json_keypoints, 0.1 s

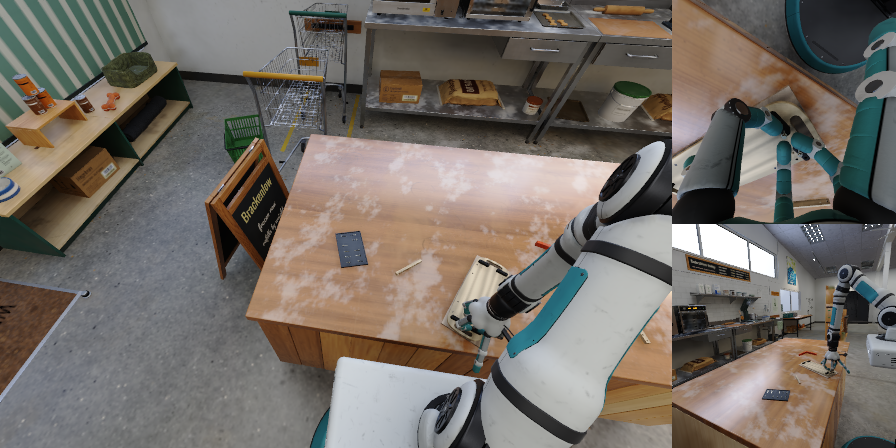R 373 -160 28, 3 4 -100, 40 91 5, 17, tips 0 -16 132, 112 -36 130, 10 13 133, -10 13 133, -112 -37 130. Base. Camera 17 197 900, 61 9 -78, 15 -99 0
{"arm": {"points": [369.8, -165.6, 148.0, 365.9, -177.1, 27.2, 380.7, -143.6, 29.1], "thumb": [0.0, -16.4, 132.4], "index": [112.2, -36.3, 129.5], "middle": [9.9, 12.8, 133.0], "ring": [-9.7, 13.3, 132.7], "little": [-112.2, -36.8, 129.6]}, "base": [0.0, 0.0, 0.000]}

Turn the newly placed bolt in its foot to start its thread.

{"arm": {"points": [369.9, -165.6, 147.3, 366.2, -176.6, 26.5, 380.7, -144.0, 28.4], "thumb": [0.0, -16.5, 132.3], "index": [111.7, -36.1, 129.9], "middle": [8.9, 11.7, 133.0], "ring": [-8.7, 12.3, 132.7], "little": [-112.8, -37.0, 129.7]}, "base": [0.0, 0.1, 0.000]}
